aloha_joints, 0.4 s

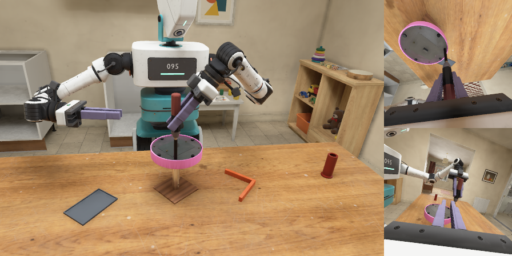R joints 17 64 -9 101 -30 66 -81, 441 -208 308, 17 99 -1, 98 -17 10, 15. L joints 82 14 -49 74 92 -93 -32, 528 -41 309, 0 -62 -79, 100 -1 1, 27. Torso joints 314. Base. Camera 1258 -123 655, -88 17 -44, 17 98 4
[1.436, 0.244, -0.861, 1.288, 1.605, -1.616, -0.563, 0.21, 0.291, 1.111, -0.157, 1.766, -0.521, 1.160, -1.412, 0.12, 0.314, 0.000, 0.000, 0.000]

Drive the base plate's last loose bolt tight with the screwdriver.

[1.428, 0.243, -0.865, 1.284, 1.603, -1.615, -0.568, 0.15, 0.294, 1.109, -0.159, 1.764, -0.522, 1.160, -1.411, 0.12, 0.313, 0.000, 0.000, 0.000]
